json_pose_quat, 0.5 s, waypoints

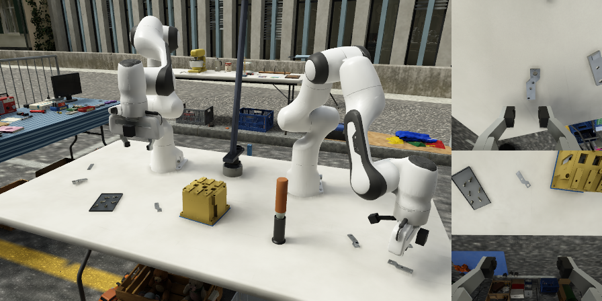R 539 -155 311, 1 0 -100, -1 100 0, 80. L 486 716 73, 0 -1 -100, -93 37 0, 30. Camera 1435 523 689, -87 -34 -35, -36 93 0
{"right": {"position": [0.539, -0.155, 0.311], "rotation": [0.003, -0.003, 1.000, -0.001], "gripper": 0.080}, "left": {"position": [0.486, 0.716, 0.073], "rotation": [0.003, 0.560, -0.828, 0.002], "gripper": 0.030}}

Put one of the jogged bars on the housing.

{"left": {"position": [0.483, 0.731, 0.016], "rotation": [-0.001, 0.578, -0.816, 0.003]}}
